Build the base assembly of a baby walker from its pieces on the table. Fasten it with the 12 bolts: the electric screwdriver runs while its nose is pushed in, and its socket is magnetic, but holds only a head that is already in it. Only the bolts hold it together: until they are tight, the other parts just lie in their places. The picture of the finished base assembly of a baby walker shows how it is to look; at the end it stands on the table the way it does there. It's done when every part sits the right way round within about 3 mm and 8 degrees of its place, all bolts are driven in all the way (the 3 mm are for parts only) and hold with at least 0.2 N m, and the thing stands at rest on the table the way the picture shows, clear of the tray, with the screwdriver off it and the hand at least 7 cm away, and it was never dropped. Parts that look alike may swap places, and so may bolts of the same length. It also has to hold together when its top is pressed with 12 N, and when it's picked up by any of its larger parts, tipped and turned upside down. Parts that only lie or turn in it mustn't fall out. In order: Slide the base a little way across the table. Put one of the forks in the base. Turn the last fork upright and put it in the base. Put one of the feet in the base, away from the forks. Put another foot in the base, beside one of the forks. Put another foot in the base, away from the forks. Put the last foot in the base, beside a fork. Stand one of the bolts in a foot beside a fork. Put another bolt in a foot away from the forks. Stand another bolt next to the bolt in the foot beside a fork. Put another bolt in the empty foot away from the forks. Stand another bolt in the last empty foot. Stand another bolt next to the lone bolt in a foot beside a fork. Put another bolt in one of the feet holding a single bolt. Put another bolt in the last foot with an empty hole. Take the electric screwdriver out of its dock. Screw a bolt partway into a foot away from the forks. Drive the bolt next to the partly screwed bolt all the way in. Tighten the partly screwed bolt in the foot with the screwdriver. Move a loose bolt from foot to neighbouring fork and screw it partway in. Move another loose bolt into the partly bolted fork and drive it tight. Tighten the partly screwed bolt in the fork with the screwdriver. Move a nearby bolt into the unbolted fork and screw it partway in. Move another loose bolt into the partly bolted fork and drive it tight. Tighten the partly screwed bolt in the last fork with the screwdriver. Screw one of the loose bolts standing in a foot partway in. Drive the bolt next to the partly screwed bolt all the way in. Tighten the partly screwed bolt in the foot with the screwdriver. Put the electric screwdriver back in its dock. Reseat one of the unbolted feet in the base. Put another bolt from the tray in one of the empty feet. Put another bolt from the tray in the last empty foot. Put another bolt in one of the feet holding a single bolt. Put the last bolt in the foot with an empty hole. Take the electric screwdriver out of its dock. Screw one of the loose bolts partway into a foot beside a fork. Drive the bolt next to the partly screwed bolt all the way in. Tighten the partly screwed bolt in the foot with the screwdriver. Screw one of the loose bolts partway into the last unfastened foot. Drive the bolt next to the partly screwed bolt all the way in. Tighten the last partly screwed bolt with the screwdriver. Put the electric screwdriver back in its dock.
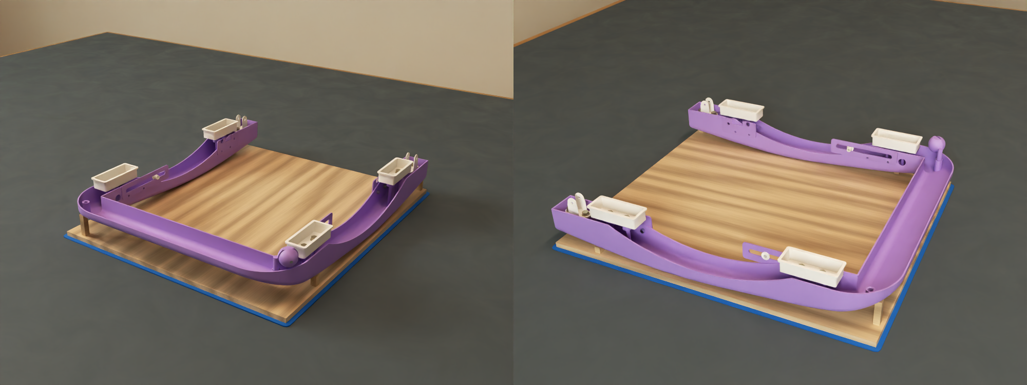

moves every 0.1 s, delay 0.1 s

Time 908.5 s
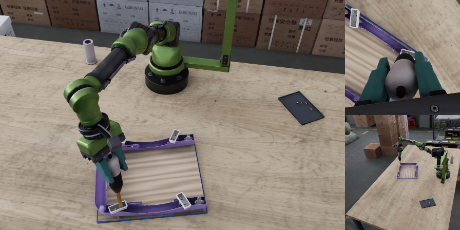C546 R465691385524595481435501424036e478649468

hold
hold
hold
hold
hold
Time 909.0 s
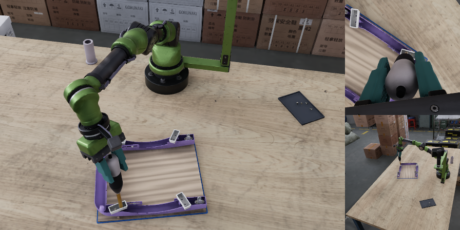C546 R465691385524595481435501424036e478649468

R500502500
R500500500
R500499500
R499500500
hold
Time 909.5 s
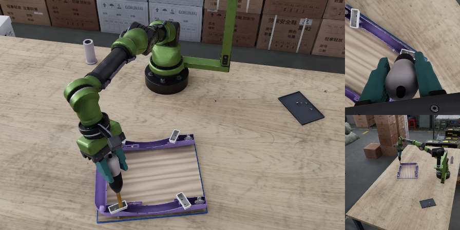C546 R465690385524595481435501424036e478649468

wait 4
R500501500
hold
R500503500
R500504500
hold
R500504500
